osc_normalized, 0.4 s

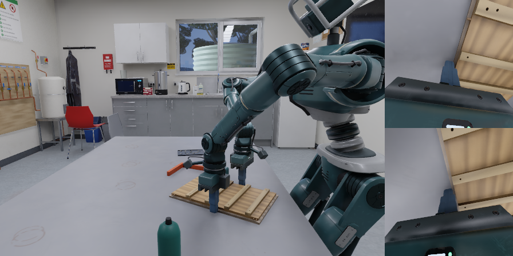R 336 43 14, 0 0 -100, 50 86 0, 0. L 447 235 16, 0 1 -100, -49 -87 -1, 0. Base. Camera 464 944 404, 6 -98 -19, -100 -6 -1

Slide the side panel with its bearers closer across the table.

[0.000, -0.003, -0.002, 0.000, 0.000, 0.000, 1.00, -0.004, -0.004, 0.001, 0.000, 0.000, 0.000, 1.00, 0.000, 0.000, 0.000]
